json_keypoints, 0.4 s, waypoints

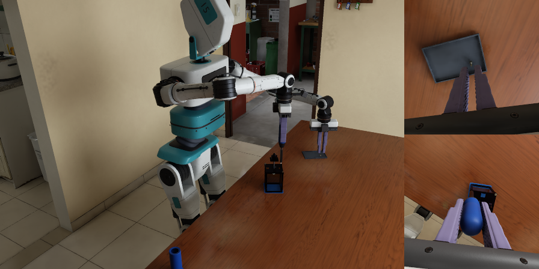R 472 20 998, 0 -1 -100, 49 -87 1, 32. L 544 363 801, 0 0 -100, 89 46 0, 11. Base. Camera 1050 -1384 1700, -53 74 -41, 82 56 -5
{"right": {"points": [471.6, 20.3, 1118.1, 459.2, 42.2, 998.0, 484.3, -2.8, 998.3]}, "left": {"points": [544.3, 362.4, 921.3, 558.2, 369.8, 801.3, 530.6, 355.4, 801.3]}, "base": [0.0, 0.0, 0.000]}

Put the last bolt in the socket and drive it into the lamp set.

{"right": {"points": [472.5, 20.2, 1113.9, 461.9, 38.6, 994.0, 482.1, 2.3, 993.9]}, "left": {"points": [543.8, 361.6, 921.6, 558.4, 369.5, 801.7, 530.6, 355.2, 801.5]}}
